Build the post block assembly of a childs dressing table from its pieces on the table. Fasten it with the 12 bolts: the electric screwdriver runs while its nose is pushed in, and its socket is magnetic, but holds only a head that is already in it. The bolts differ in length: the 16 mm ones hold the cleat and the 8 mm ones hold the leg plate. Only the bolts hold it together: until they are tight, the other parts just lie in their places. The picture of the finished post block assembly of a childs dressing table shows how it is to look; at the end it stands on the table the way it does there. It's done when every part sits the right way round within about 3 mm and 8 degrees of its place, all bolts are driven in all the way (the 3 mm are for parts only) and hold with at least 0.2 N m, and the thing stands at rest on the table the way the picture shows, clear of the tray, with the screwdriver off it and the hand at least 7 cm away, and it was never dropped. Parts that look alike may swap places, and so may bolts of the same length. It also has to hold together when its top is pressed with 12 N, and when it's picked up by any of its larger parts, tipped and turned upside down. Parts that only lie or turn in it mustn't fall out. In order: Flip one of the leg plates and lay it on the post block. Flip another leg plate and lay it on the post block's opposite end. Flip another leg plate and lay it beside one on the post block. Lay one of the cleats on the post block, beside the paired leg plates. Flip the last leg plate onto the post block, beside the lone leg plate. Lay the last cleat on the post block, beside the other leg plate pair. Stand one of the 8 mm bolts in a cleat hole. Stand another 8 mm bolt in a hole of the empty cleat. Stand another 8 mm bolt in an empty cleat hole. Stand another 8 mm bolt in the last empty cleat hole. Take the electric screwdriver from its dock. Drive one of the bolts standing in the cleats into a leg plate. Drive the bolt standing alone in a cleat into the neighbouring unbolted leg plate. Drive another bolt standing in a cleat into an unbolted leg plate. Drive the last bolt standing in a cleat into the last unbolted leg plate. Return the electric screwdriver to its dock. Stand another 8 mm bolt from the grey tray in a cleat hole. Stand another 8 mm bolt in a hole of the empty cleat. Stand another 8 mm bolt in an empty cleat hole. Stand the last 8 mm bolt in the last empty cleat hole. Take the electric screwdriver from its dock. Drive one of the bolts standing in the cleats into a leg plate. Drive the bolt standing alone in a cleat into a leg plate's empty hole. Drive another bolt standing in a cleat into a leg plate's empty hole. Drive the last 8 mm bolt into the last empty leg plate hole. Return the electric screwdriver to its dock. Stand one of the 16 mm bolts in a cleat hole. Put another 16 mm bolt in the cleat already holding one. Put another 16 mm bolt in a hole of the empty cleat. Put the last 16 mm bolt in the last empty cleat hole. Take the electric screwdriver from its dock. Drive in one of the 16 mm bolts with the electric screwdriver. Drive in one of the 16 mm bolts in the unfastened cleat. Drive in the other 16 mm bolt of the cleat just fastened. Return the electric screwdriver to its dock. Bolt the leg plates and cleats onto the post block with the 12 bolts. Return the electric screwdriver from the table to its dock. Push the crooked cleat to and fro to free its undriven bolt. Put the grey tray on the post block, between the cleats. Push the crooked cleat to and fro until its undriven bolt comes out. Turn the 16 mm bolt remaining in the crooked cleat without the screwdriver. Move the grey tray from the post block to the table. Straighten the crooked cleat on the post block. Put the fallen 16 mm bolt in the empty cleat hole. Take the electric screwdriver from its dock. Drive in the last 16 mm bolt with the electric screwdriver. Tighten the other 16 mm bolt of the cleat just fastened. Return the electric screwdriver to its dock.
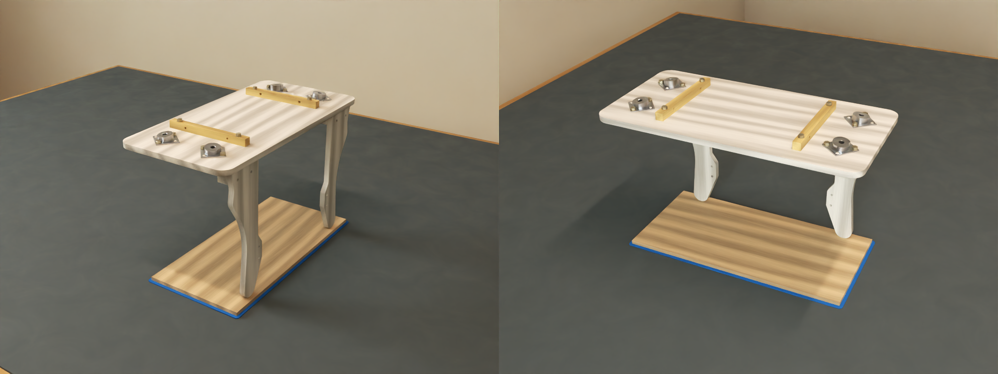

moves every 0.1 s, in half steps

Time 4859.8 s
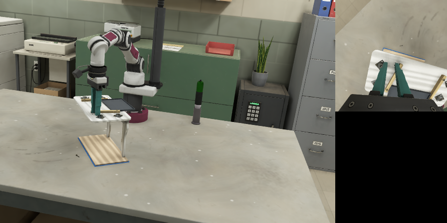C519 R442617576499600501439498580021

hold
hold
hold
R500498500
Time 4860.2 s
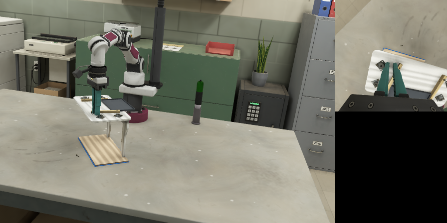C519 R442617576499600501439499580009

R498490501
R498482501
R500478500
R500482500500508500500
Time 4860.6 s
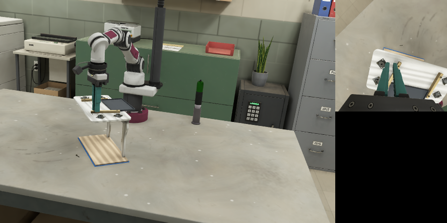C519 R442613576499600501440499580009

R500490500500524500500
R502496499500532500500
R510498493500522500500
R514500492500508500540
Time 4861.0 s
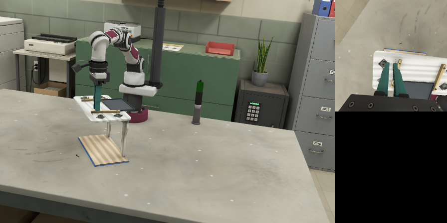C519 R443612576499600501454499589009

R510500493500500500540
R503500498500500500540
R500500500500500500540
R500500500500500500540
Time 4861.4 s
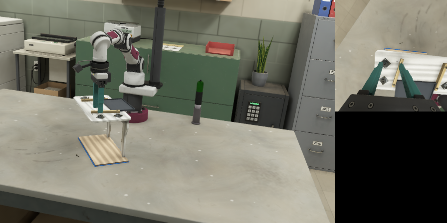C519 R444612575499600501454499589054

R500500500500500500533
hold
hold
R500502500
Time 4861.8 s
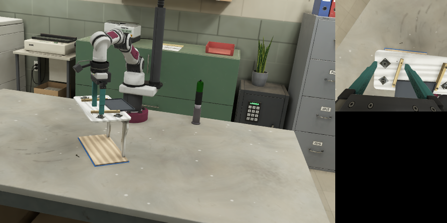C519 R444612575499600501454499589080

R500512500
R500518500
R500520500
R500518500
